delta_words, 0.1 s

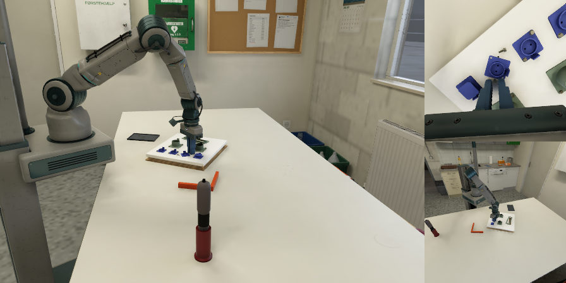R -84 522 1303, 0 100 0, -60 0 80, 10. Base. Camera 569, 1 34 94, 100 -2 0

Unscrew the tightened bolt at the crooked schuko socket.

R right 2 up 1 near 3 cw 26 open 11 B500500500
